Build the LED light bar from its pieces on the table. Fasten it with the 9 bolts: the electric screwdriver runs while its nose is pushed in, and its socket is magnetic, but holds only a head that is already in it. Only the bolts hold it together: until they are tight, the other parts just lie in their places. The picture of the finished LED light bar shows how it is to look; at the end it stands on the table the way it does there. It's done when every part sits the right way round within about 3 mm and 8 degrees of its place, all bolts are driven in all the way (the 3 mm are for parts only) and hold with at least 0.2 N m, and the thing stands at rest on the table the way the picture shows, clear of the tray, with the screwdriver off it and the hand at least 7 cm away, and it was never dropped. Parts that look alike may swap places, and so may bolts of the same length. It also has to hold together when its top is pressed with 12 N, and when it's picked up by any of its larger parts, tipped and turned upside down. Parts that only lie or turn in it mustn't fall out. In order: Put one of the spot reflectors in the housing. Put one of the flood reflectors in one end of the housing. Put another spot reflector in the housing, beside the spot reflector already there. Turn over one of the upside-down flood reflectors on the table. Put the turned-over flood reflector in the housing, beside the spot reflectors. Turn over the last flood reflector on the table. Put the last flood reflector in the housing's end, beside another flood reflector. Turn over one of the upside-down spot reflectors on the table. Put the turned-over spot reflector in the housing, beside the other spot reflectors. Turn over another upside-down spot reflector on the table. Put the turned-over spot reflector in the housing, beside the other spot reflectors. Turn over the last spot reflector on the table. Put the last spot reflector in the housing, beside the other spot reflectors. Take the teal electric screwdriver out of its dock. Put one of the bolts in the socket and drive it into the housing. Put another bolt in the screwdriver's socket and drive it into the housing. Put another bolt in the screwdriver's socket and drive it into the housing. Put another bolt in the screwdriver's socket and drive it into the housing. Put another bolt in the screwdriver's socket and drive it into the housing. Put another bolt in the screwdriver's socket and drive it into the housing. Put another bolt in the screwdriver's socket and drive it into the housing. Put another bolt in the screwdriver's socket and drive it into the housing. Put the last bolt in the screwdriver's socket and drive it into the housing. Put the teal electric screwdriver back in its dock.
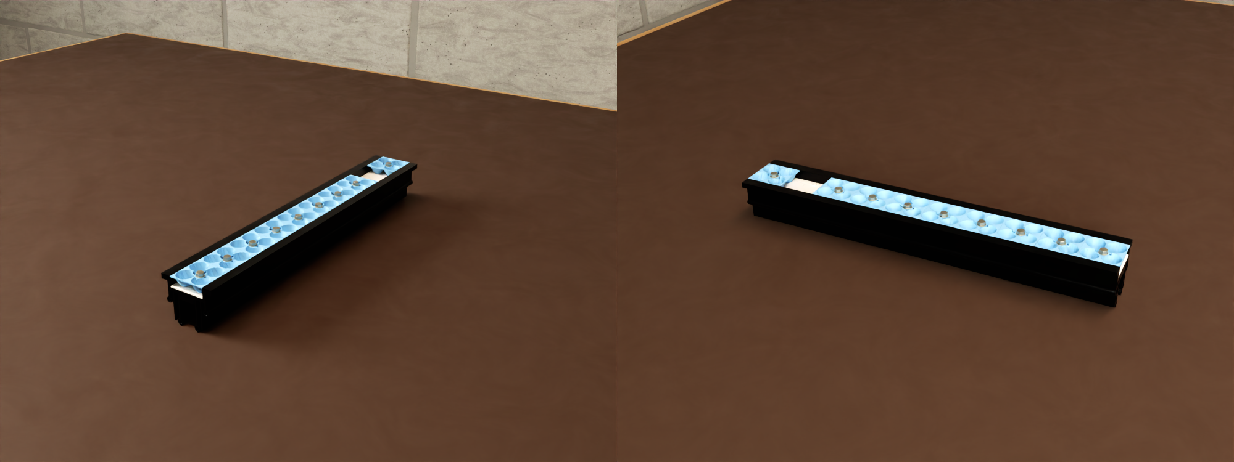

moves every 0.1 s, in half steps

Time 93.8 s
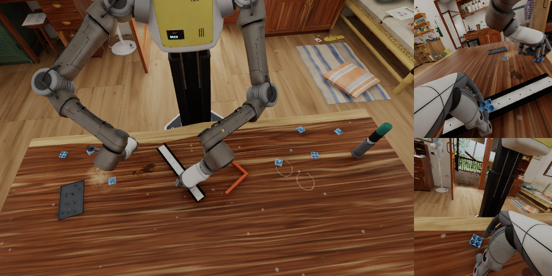C556 R404710371468593516545500589024t515523622i517579624m507547580r489543572e358634399 L474708338479594526579501561011t517469622i518430623m507452572r489455563e555663412

hold
Lt500497500
Lt500497500
hold
hold
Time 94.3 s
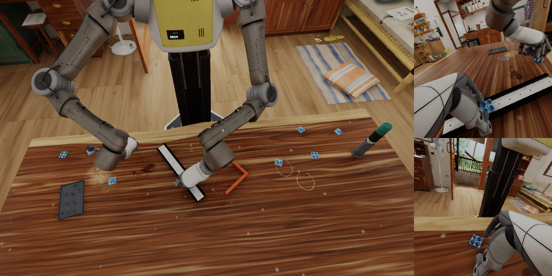C556 R404710371468593516545500589024t515523622i517579624m507547580r489543572e358634399 L474708338479594526579501561011t517469622i518430623m507452572r489455563e555663412

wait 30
Lt500496499
Lt500496499
Lt500496499
Lt500496499
Lt500496499
Lt500496499
Lt500496499
Lt500496499
Lt500496499
Lt500496499
Lt500496499
Lt500496499
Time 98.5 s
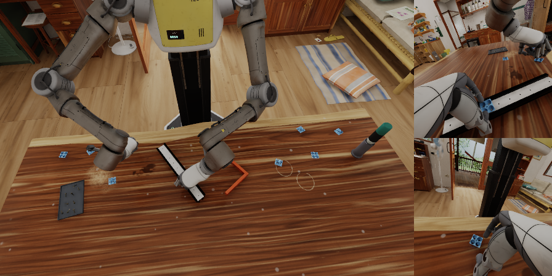C556 R404710371468593516545500589024t515523622i517579624m507547580r489543572e358634399 L474708338479594526579501561011t517469622i518430623m507452572r489455563e555663412

Lt500496499
Lt500496499
Lt500496499
Lt500496499
Lt500496499
Lt500496499
Lt500496499
Lt500496499
Lt500496499
Lt500496499
Lt500496499
Lt500496499
Lt500496499
Lt500496499
Lt500498499i500502499
Lt500499500i500501500
Lt500501500i500499500
hold
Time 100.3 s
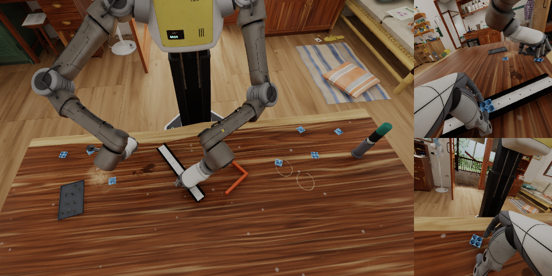C556 R404710371468593516545500589024t515523622i517579624m507547580r489543572e358634399 L474708338479594526579501561011t517469622i518430624m507452572r489455563e555663412

Lt500502500i500498500
Lt500502500
Lt499505500i499497500
hold
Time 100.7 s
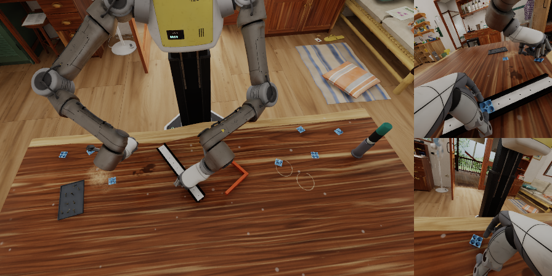C556 R404710371468593516545500589024t515523622i517579624m507547580r489543572e358634399 L474708338479594526579501561015t516471622i518427623m507452572r489455563e555663412

Lt499505501
Li500499500
L503496503t499504501i500498500
L503490503
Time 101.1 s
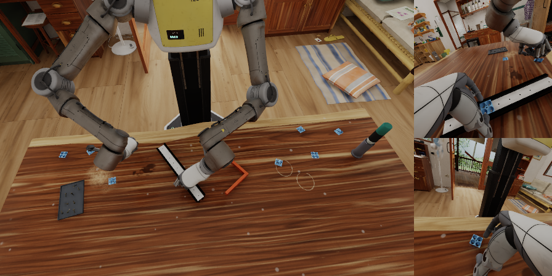C556 R404710371468593516545500589024t515523622i517579624m507547580r489543572e358634399 L474708338479594526579501561020t515475622i517425624m507452572r489455563e555663412

L506482505t499505500i499497500m500500503r500501502
L511470509t500502500m500501505r500501505
L514466512i500497500m500500506r500501506
L512470511i500498500m500500505r500501505
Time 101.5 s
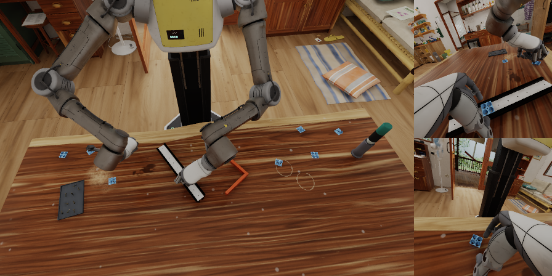C556 R404710371468593516545500589024t515523622i517579624m507547580r489543572e358634399 L476703339479594526579501561024t515478623i517423624m507453576r489456568e558663412

L509480508r500501503
Lm500500502
L503496501r500500501
hold
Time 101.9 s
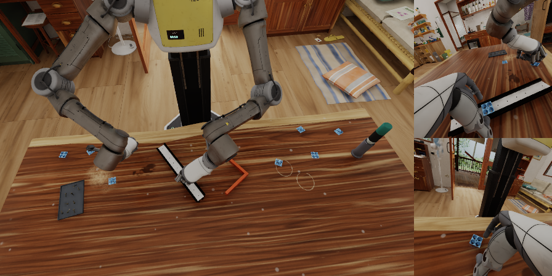C556 R404710371468593516545500589024t515523622i517579624m507547580r489543572e358634399 L476701340479594526579501561025t515478623i517421624m507453580r489457571e560663412

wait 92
Rt500501500
R501502508
R501508516i500499500
R500516525t500501500
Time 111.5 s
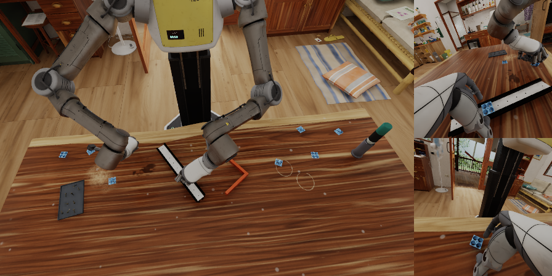C556 R404711372468593516545500589023t515523622i517579624m507547580r489543572e357634400 L477701340479594526579501561025t515478623i517421624m507453580r489456571e560663412

R498522528500502500500
R498522521
R500520515
R502514508
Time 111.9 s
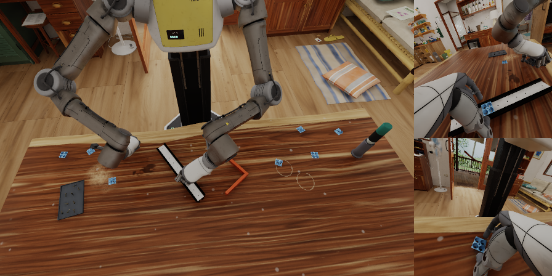C556 R403717377468593516546500589022t515524622i517578624m507547580r489543572e356637403 L476701340479594526579501561025t515478623i517421624m507453580r489456571e560663412

R503508503
hold
hold
R501498502t500502500i500498500
Rt501505500i501494500
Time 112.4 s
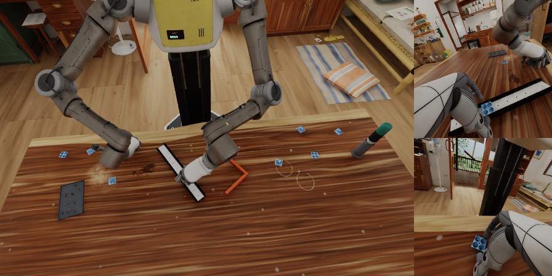C556 R403718377468593516546500589022t515524622i517577624m507547580r489543572e357638403 L476701340479594526579501561025t515478623i517421624m507453580r489456571e559663412

Rt502508500
Rt501505500i501495500
Rt501505500i501495500
Rt500501499i500498499
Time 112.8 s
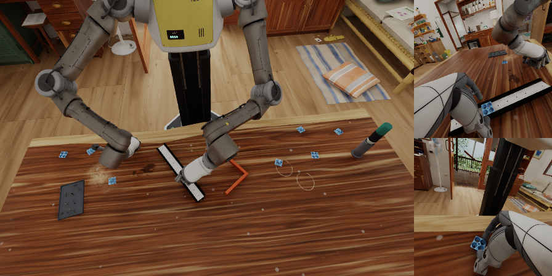C556 R403718377468593516546500589013t516530623i518572624m507547580r489543572e357638403 L477701340479594526579501561025t515478623i517421624m507453580r489456571e559663412

Rt500504499i500496498m500500497r500501497
Rr500500497
Rt500504499i500496499m500500496r500500497
R501496502t500504499m500500497r500500497
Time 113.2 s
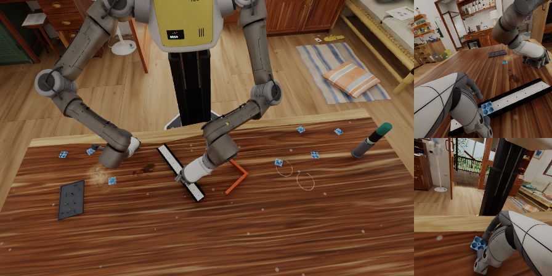C556 R403717377468593516546500589011t517531622i518570623m507547576r489543568e357637403 L477701340479594526579501561025t515478623i517421624m507453580r489456571e559663412

R501494502m500500497r500500497
R501492502m500500497r500500497
R501488502m500500497r500501498
R499480503r500501498
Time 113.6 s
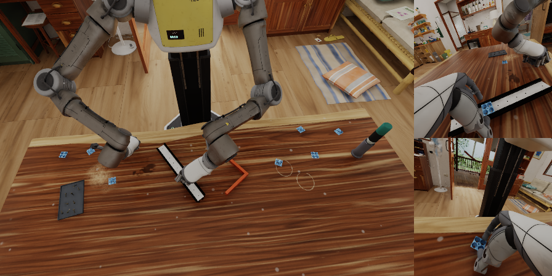C556 R403716377468593516545500589010t517532622i518570623m507547573r489544565e356637403 L476701340479594526579501561025t515478623i517421624m507453580r489456571e559663412

R499474503
R501480502m500501499r500501499
hold
hold
hold
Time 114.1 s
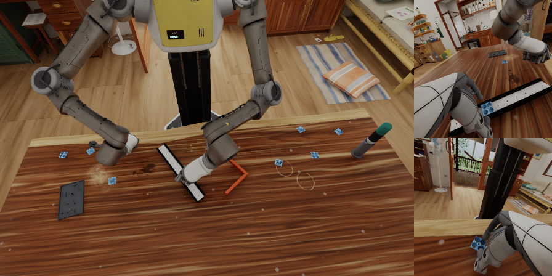C556 R403713377468593516546500589011t517532622i518570623m507548571r489545564e355635403 L476701340479594526579501561025t515478623i517421624m507453580r489456571e559663412

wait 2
Rt500503500
hold
Rt500504499
Rt500504499i501496499
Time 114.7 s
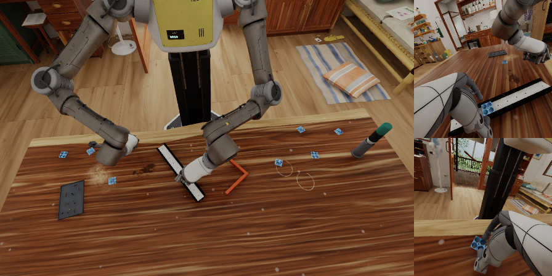C556 R403713377468593516546500589011t517532622i518570623m507548571r489545564e355635403 L477701340479594526579501561025t515478623i517421624m507453580r489456571e560663412

Rt500504499
Rt500504499
Rt500504499
Rt500504499
Rt500504499
Rt500504499
Rt500504499
Rt500504499
Rt500504499
Rt500504499
Rt500504499
Rt500504499
Rt500504499
Rt500504499
Rt500504499
Rt500504499
Rt500504499
Rt500504499
Rt500504499
Rt500504499
Rt500504499
Rt500504499
Rt500504499
Rt500504499
Rt500504499
Rt500504499
Rt500504499
Rt500504499
Rt500504499
Rt500504499
Rt500504499
Rt500504499
Rt500504499
Rt500504499
Rt500504499
Rt500504499
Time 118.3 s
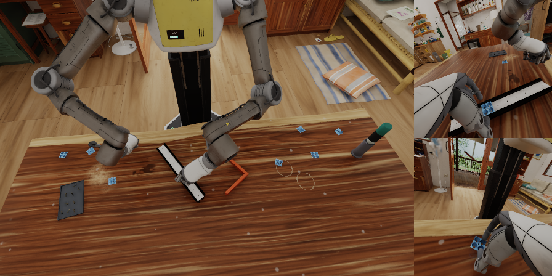C556 R403713377468593516546500589011t517532622i518570624m507548571r489545564e355635403 L476701340479594526579501561025t515478623i517421624m507453580r489456571e560663412

Rt500504499
Rt500504499
Rt500504499
R503496503t500504499
R509486501t500504499 L512496505500496500500
R517474501500504500500t500504499 L523496507500490500500
R537456499501510497500t500504499 L543496511500480500500
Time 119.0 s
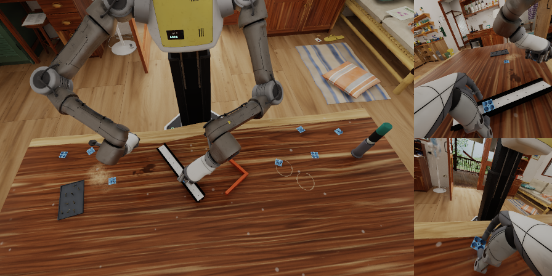C556 R405709377469593517547500588011t517532622i518570624m507548571r489545564e355634402 L479700340478594525576501565025t515478623i517421624m507453580r489456571e561663414

R558440498501514497500t500504499 L560496517502472499500
R578442496499520498500t500504499 L572494521500466500500
R591454494499524496500t500504499 L575494525501464502500
R596476493501526496500t500504499 L575498525501462502500
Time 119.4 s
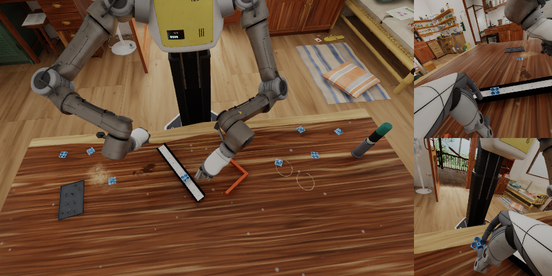C556 R422699376474594521560499580011t517532622i518570624m507548571r489545564e358633398 L494699344472594519558501582025t515478623i517421624m507453580r489456571e570669426

R598494492501526496500t500504499 L576498522502462499500
R594512491498526494500t500504499 L578500521502462499500
R586524494498524494500t500504499 L579500523500462500500
R566524498499520496500t500504499 L577500526500462500500
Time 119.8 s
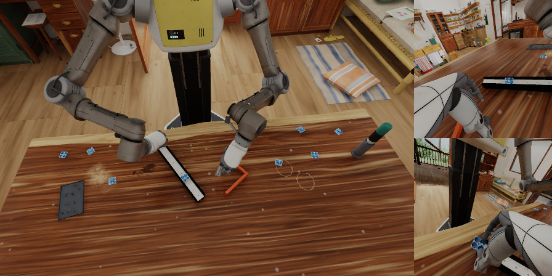C556 R441702374480595525573497569011t517532622i518570624m507548571r489545564e367639394 L510699347467594510532501595025t515478623i517421624m507453580r489456571e577674440

R546518500499514496500t500504499 L575500525502462499500
R525510498t500504499 L572500523502462499500e500522559
Rt500504499 L572500523502462499500
Rt500504499 L572500523502462499500
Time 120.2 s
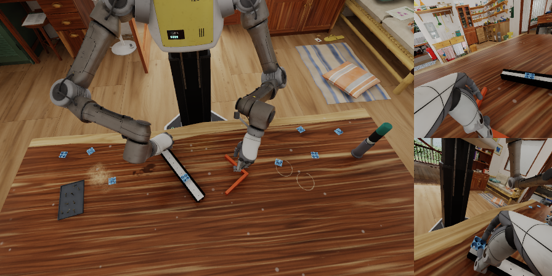C556 R446704374482595526576496565011t517532622i518570624m507548571r489545564e371642394 L526699351465594502505500600025t515478623i517421624m507453580r489456571e578678454

R499498503t500504499 L572498521499462498500
Rt500504499 L573498519499462498500
L571500519502462499500
L571502519502462499500
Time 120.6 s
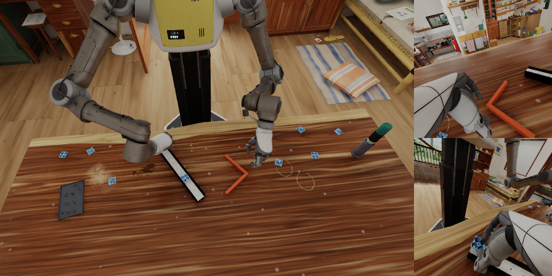C556 R446704374482595525576496565011t517532622i518570624m507548571r489545564e371642394 L542699355465594492477499597025t515478623i517421624m507453580r489456571e577681464

L572502521500462500500
L572502523500462500500
L572502523499462498500
L572500521501462497500
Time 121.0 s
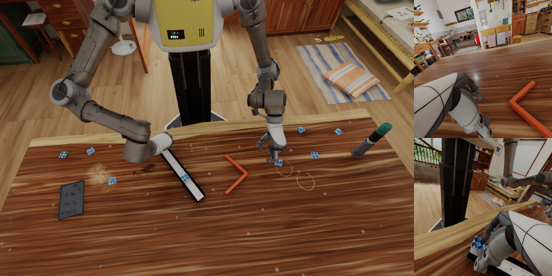C556 R446704374482595525576496565011t517532622i518570624m507548571r489545564e371642394 L556699358468593484455500589025t515478623i517421624m507453580r489456571e575683473

L569500520502462499500
L569500518500462500500
L569502520500462500500
L570500522502460499500e487506506
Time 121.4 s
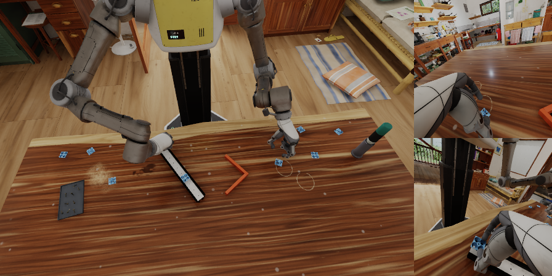C556 R446704374482595525576496565011t517532622i518570624m507548571r489545564e371642394 L573699362474593475429499571025t515478623i517421624m507453580r489456571e571685477

L569500520502460499500
L569502520502462499500
L573502519500460500500
L574502521499460498500
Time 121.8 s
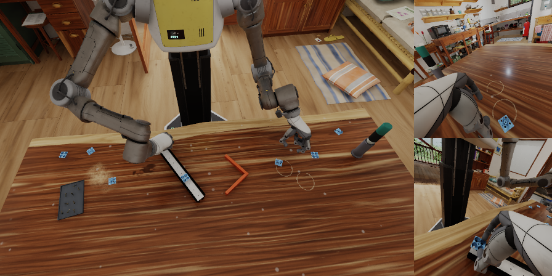C556 R446704374482595525576496565011t517532622i518570624m507548571r489545564e371642394 L589699366481593469412498548025t515478623i517421624m507453580r489456571e568686478

L571506519501462497500e491502490
L571518519502462499500
L572528517500462500500
L569536518500462500500
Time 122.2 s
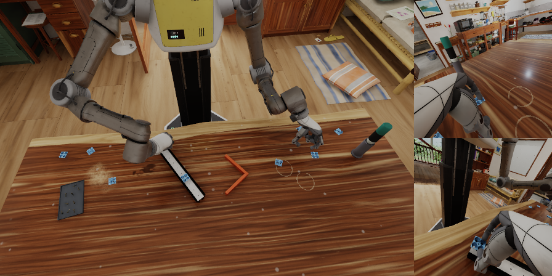C556 R446704374482595525576496565011t517532622i518570624m507548571r489545564e371642394 L603703370489593466403498526025t515478623i517421624m507453580r489456571e566686476

L561540521500466500500e491504490
L545532517502474499500
L529520512501484497500
L512510505499492498500
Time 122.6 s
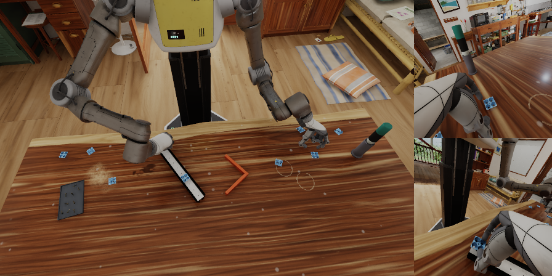C556 R446704374482595525576496565011t517532622i518570624m507548571r489545564e371642394 L614710373496593464400498506025t515478623i517421624m507453580r489456571e565687475

L503504503
hold
hold
L500498500
hold
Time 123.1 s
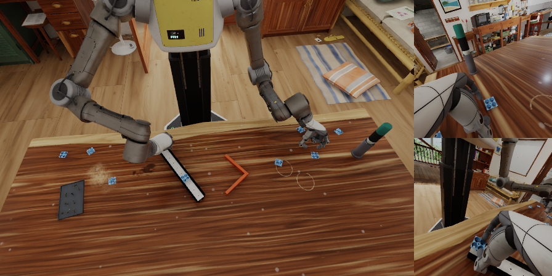C556 R446704374482595525576496565011t517532622i518570624m507548571r489545564e371642394 L614710373497593464400499506025t515478623i517421624m507453580r489456571e564687475

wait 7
L499498503
hold
hold
hold
hold
hold
hold
Ri500496499
hold
hold
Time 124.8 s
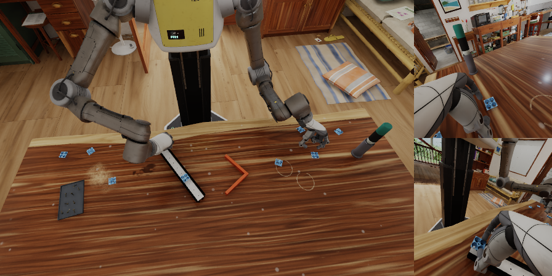C556 R446704374482595525576496565010t517532622i518570624m507548571r489545564e371642394 L614710373497593464400499506025t515478623i517421624m507453580r489456571e564687475

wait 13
Rt500504499
Rt500504499
Rt500504499
Rt500504499
Rt500504499
Rt500504499i501496498
Rt500504499
Rt500504499
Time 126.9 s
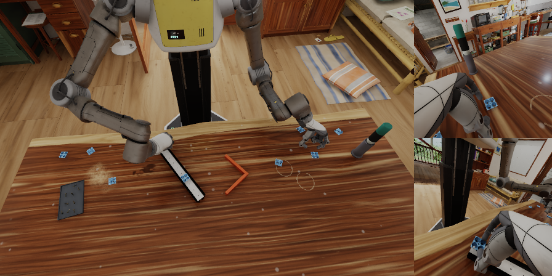C556 R446704374482595525576496565010t517532622i518570624m507548571r489545564e371642394 L614710373497593464400499506025t515478623i517421624m507453580r489456571e564687475

Rt500504499
Rt500504499
Rt500504499
Rt500504499
Rt500504499
R500504500497502499500t500504499
R500510500496504499500t500504499
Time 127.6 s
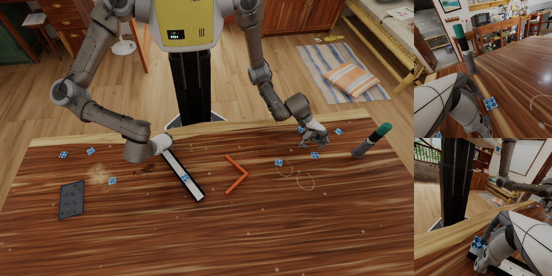C556 R446705373483595525576497565011t517532622i518570624m507548571r489545564e371642394 L614710373497593464400499506025t515478623i517421624m507453580r489456571e564687475

R498514501495504497500t500504499
R497518503495502497500t500504499
R499516503t500504499
R501510502t500504499
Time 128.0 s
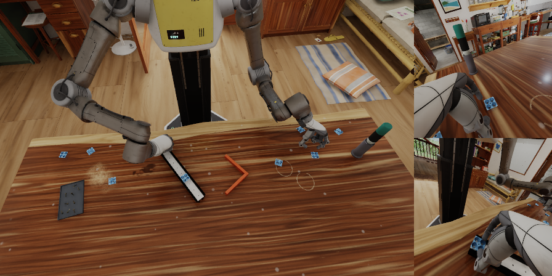C556 R446708373484596523577498564011t517532622i518570624m507548571r489545564e370644396 L614710373497593464400499506025t515478623i517421624m507453580r489456571e564687475

Rt500504499
Rt500504499
Rt500504499
Rt500504499
Rt500504499
Rt500504499
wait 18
Rt500504498
Rt500504498
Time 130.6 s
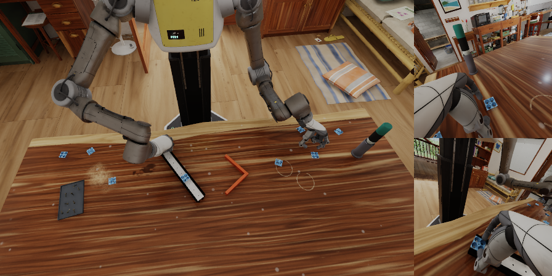C556 R446708373484596522577498564011t517532622i518570624m507548571r489545564e370644396 L614710373497593464400499506025t515478623i517421624m507453580r489456571e564687475

Rt500504499
Rt500504499
Rt500504499
Rt500504499
Rt500504499
Rt500504499
Rt500504499
Rt500504499
Rt500504499
Rt500504499
Rt500504499
Rt500504499
Rt500504499
Rt500504499
Rt500504499
Rt500504499
Rt500504499
Rt500504499
Rt500504499
Rt500504499
Rt500504499
Rt500504499
Rt500504499
Rt500503499i500497499
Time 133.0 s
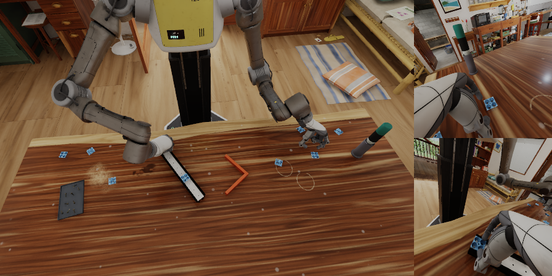C556 R446708373484596522577498564011t517532622i518570624m507548571r489545564e370644396 L614710373497593464400499506025t515478623i517421624m507453580r489456571e564687475

Rt500501500i500499500
Rt500499500i500501500
hold
Rt500498500i500502500
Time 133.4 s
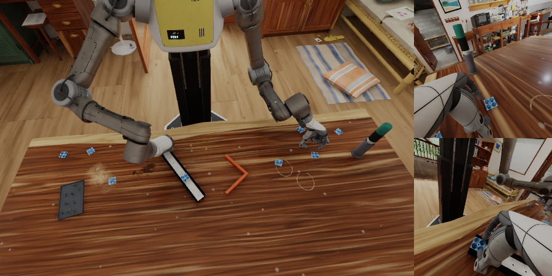C556 R446708373484596522577498564012t516531622i518571624m507548571r489545564e370644396 L614710373497593464400499506025t515478623i517421624m507453580r489456571e564687475

Rt500498500i500502500m500500501r500500501
Rt499496500i499504500m500499504r500499504
Rm500499506r500499505
Rm500500506r500499505
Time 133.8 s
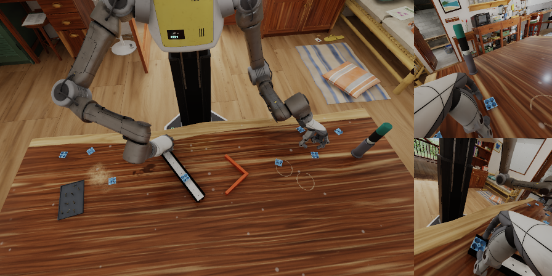C556 R446708373484596522577498564017t516528622i517575624m507547576r489544568e370644396 L614710373497593464400499506025t515478623i517421624m507453580r489456571e564687475

Rm500500505r500499504
Rt500498500i500501500
R498494501
R497486499i500501500e496488493
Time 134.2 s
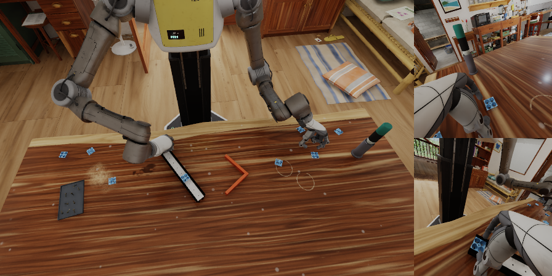C556 R446708373484596522577498564019t516526622i517576624m507547580r489543571e370644396 L614710373497593464400499506025t515478623i517421624m507453580r489456571e564687475

R492474496t500497500i500502500
R489466493t500499500
R489470491t500497500i500503500
R489478493
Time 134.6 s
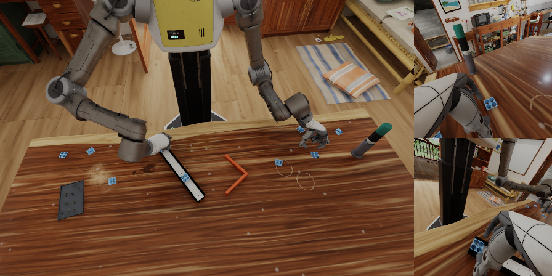C556 R444702371484596522577498564023t515524622i517578624m507547580r489543571e368640395 L614710373497593464400499506025t515478623i517421624m507453580r489456571e564687475

R495488497
hold
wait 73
Lt500499500
L502500499
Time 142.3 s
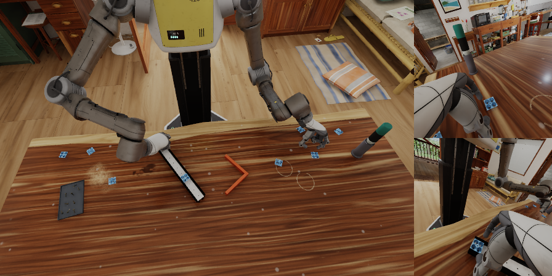C556 R443701371484596522577498564024t515523622i517579624m507547580r489543571e368639394 L614710373497593464400499506025t515478623i517421624m507453580r489456571e564687475

L506504494
L515512489502498499500t500498499i500502499
L522520485t500499500i500501500
L520524485
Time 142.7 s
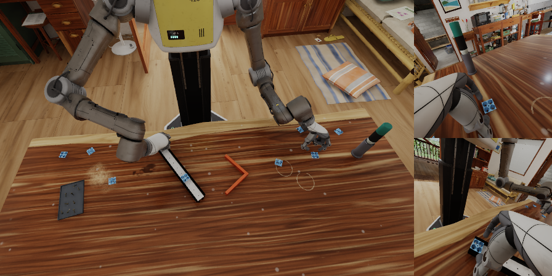C556 R443701371484596522577498564024t515523622i517579624m507547580r489543571e368639394 L617713371497594465400499505022t515476622i517423623m507453580r489456571e565687472

L513522489
R499498503 L505516496
L501510502
hold
